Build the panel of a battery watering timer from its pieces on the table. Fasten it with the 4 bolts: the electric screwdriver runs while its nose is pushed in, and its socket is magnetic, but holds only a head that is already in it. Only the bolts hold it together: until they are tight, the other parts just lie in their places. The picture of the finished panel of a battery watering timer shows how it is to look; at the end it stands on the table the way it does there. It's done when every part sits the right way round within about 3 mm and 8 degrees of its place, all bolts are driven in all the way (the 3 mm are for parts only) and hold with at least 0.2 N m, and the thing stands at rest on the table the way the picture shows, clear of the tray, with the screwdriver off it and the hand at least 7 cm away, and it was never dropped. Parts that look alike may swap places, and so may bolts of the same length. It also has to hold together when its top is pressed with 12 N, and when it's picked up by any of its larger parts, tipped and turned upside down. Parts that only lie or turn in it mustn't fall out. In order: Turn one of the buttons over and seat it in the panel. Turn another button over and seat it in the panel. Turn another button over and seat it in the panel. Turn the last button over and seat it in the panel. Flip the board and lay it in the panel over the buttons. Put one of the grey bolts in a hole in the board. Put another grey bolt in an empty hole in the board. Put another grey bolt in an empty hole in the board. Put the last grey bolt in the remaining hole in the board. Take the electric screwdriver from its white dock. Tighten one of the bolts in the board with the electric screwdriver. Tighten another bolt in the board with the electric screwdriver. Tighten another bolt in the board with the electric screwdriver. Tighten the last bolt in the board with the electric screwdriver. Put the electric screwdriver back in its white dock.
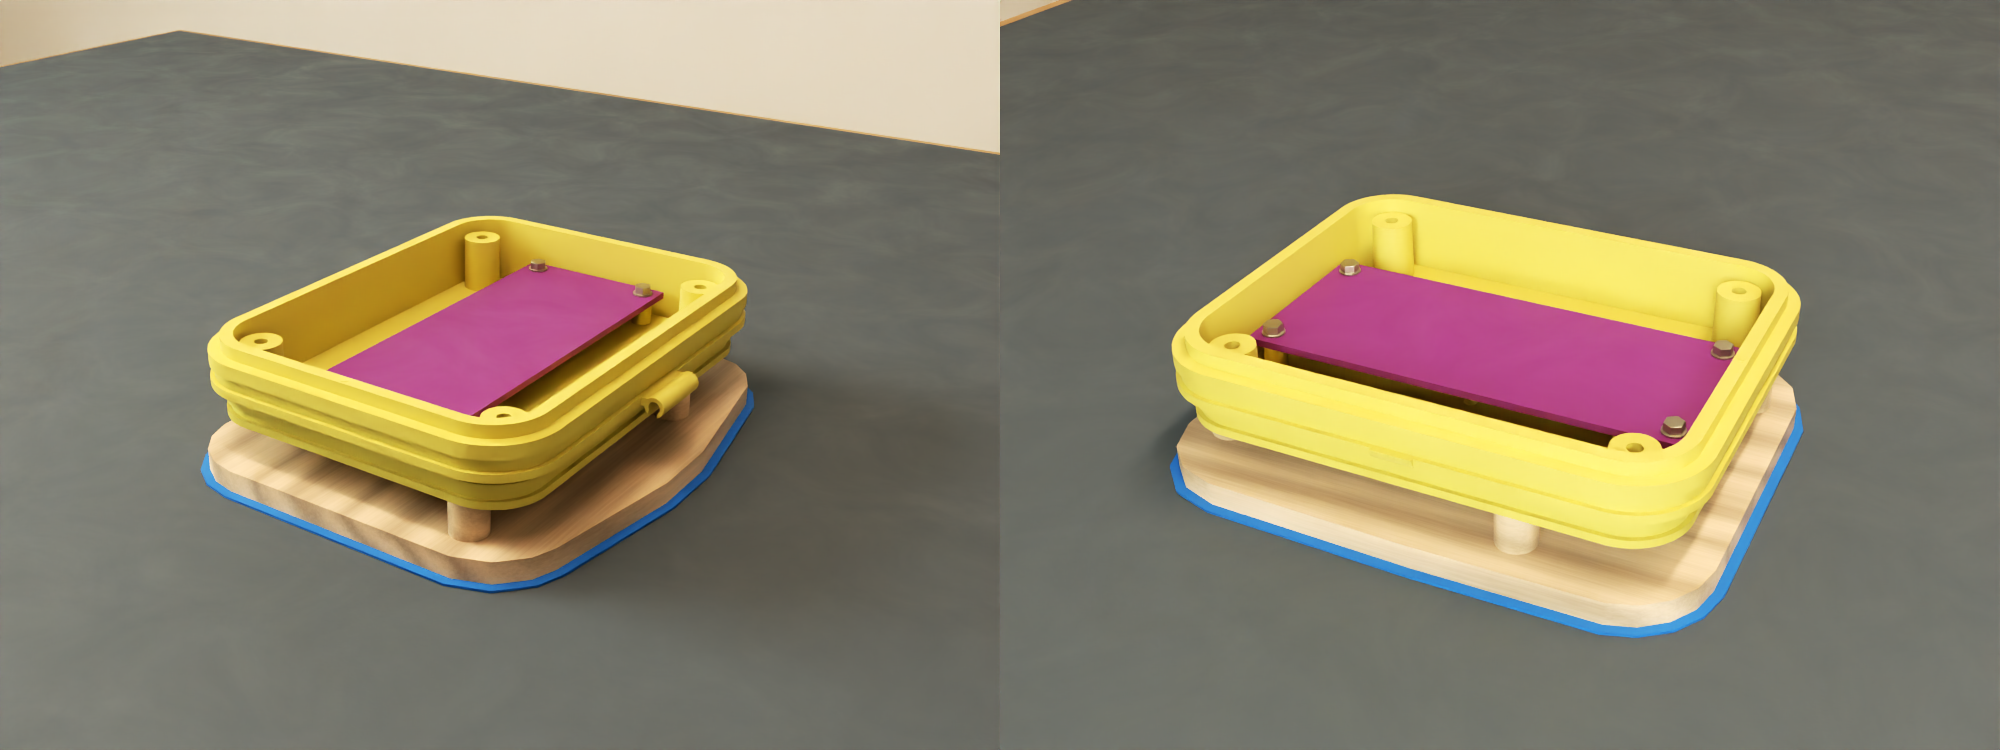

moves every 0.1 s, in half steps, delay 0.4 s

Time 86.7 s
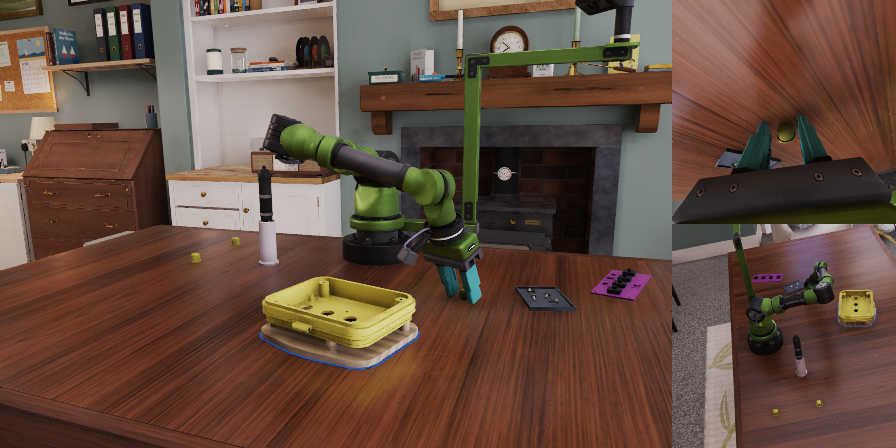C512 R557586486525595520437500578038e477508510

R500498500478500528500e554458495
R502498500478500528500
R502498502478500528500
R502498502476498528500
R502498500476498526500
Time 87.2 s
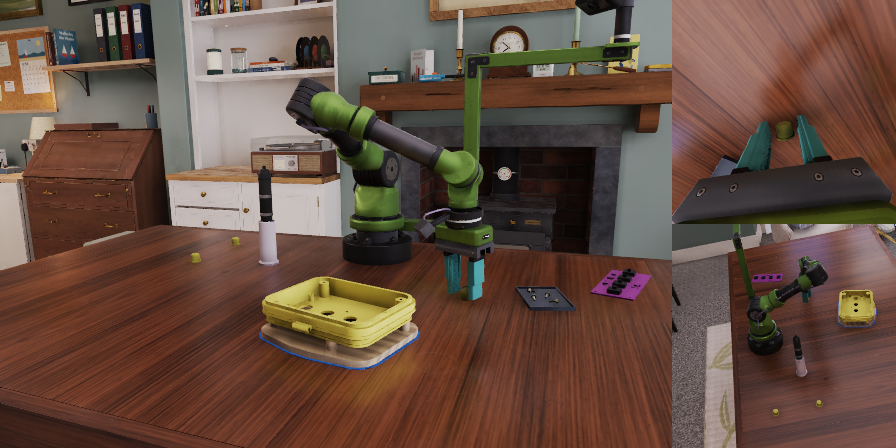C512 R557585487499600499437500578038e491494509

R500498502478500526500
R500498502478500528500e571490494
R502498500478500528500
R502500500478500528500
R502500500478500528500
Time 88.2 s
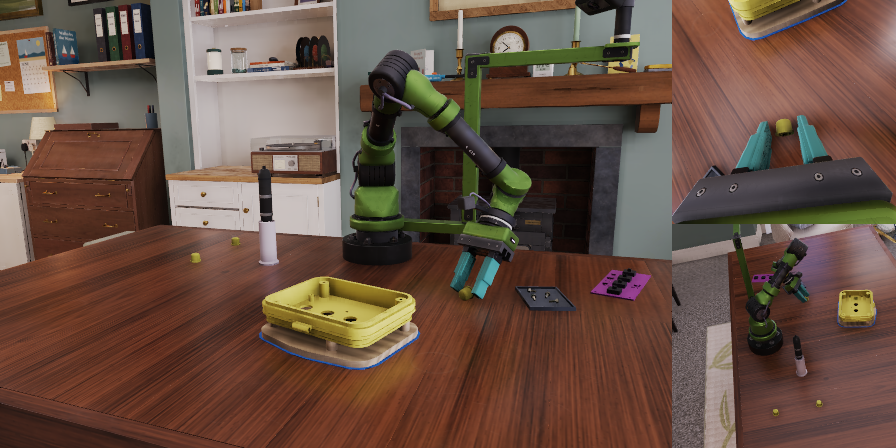C512 R558584487450576459436500577038e531486508

R502500502483500521500
R502500500489500516500
R502500500492498511500
R500500500
R498500500498500502500
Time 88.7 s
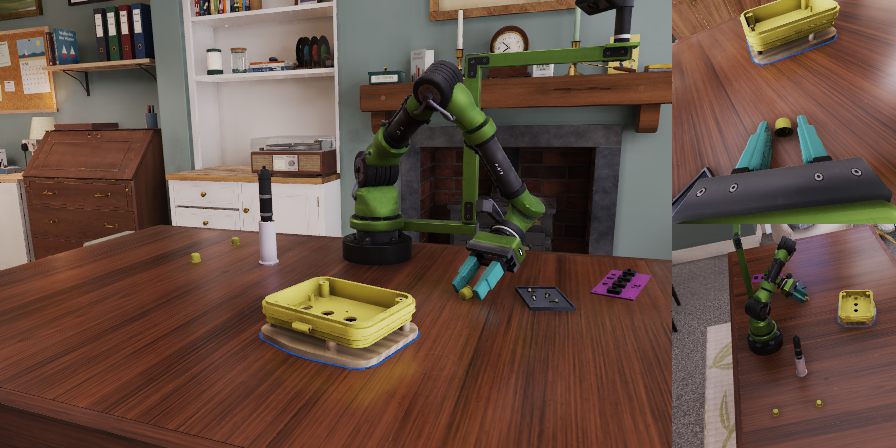C512 R558584488434553446437500577038e551491510

R498500498500502502495
hold
R500500500500500500500
hold
R500500500500500500495
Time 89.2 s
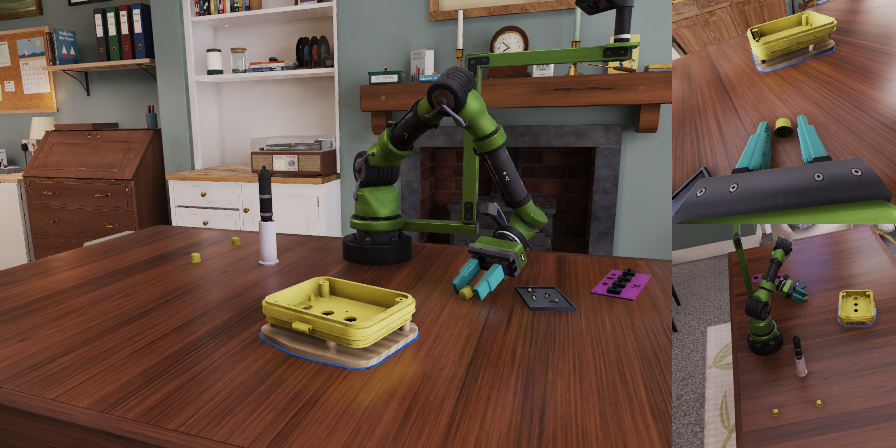C512 R558584488432547444436500577038e555493511

hold
R500500500500500500495
hold
R500500502500500500495
Re495504495
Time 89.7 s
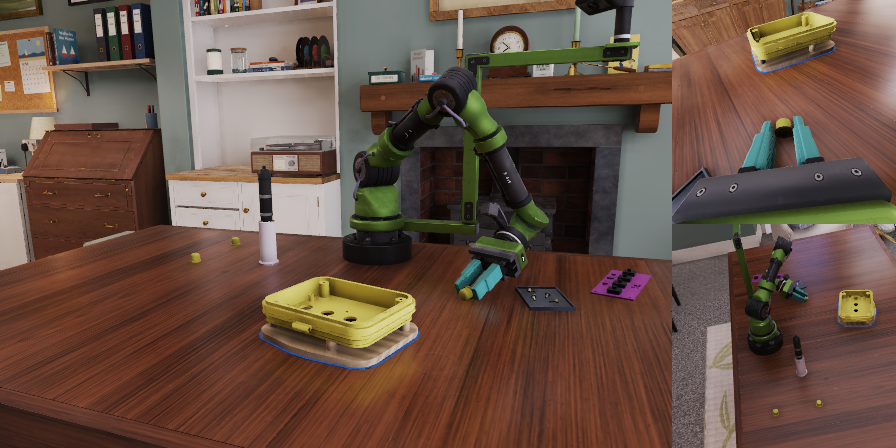C512 R558584488432547444436500577028e555493511

hold
hold
hold
hold
hold
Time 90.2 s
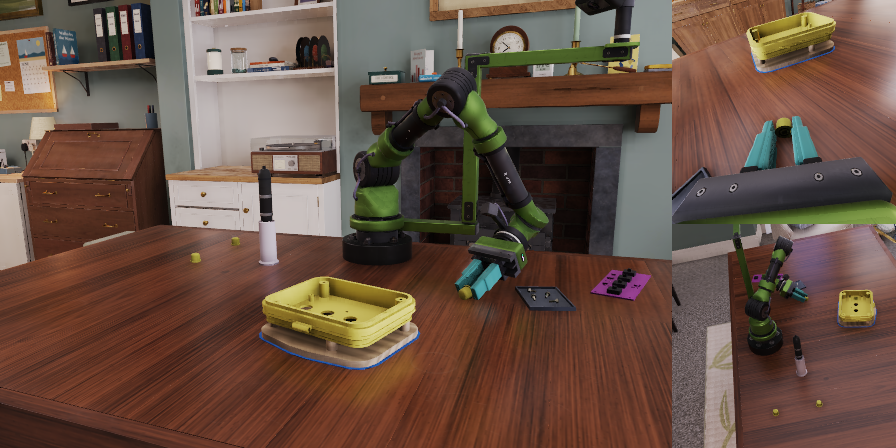C512 R558584488432547444436500577025e554493510

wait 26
R500490500
R500476500500500498500
R491454494498502491500
R478438485497504483500
R469438480497508477500
R466450477496510471500
R464464474494512468500e412456523
R465476472495512466500
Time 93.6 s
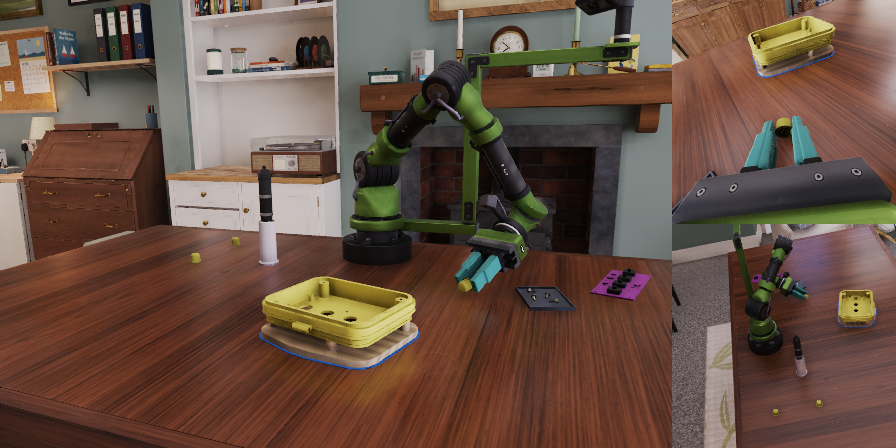C512 R557577487434549444437504578025e546484514

R465484472497514467500
R464490474497514467500
R465492472497514467500
R463494472499516467500
R461494472500516467500
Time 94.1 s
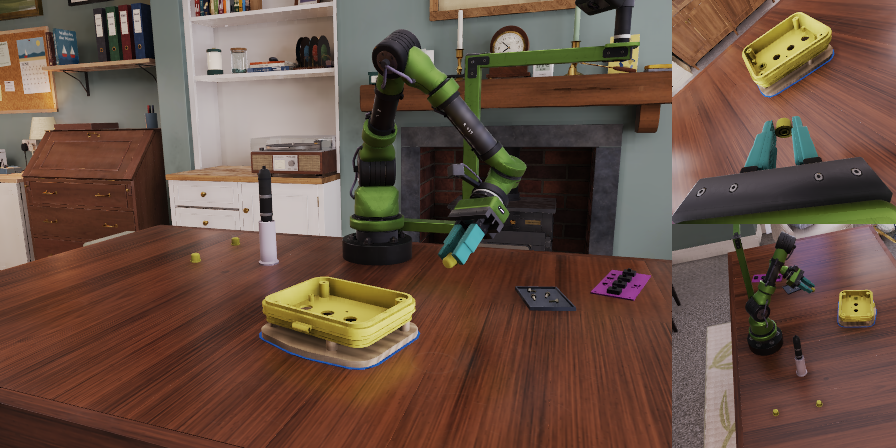C512 R547566480445565448450524583025e523472521

R461496472500516467500e433498527
R460496474500518467500
R462498474500518467500
R463500472502518468500
R463502472504520468500
